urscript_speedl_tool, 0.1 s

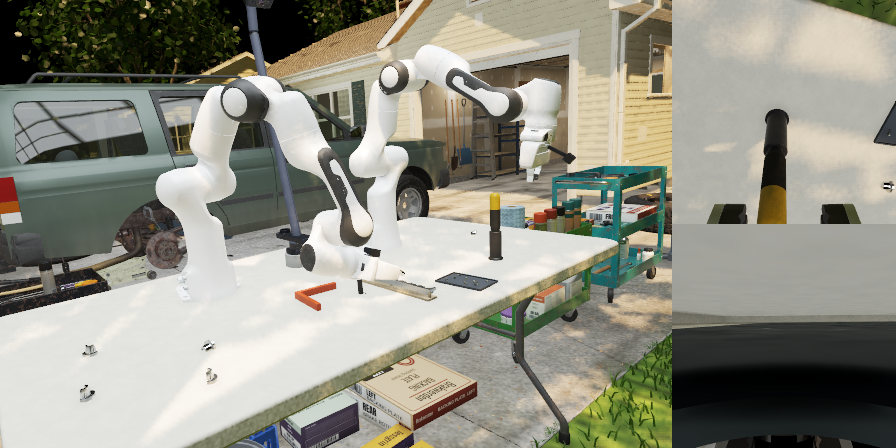R 113 395 1331, 75 33 58, -61 -1 79, 30. L 590 172 1439, -11 99 8, -60 0 -80, 37. Camera 447, -1 19 98, 100 8 0

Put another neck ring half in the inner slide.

speedl(in_tool([0.017, 0.002, 0.004, 0.00, 0.00, 0.00]), a=5) # right
rq_move(177) # right
speedl(in_tool([0.000, 0.000, 0.000, 0.00, 0.00, 0.00]), a=5) # left
rq_move(136) # left
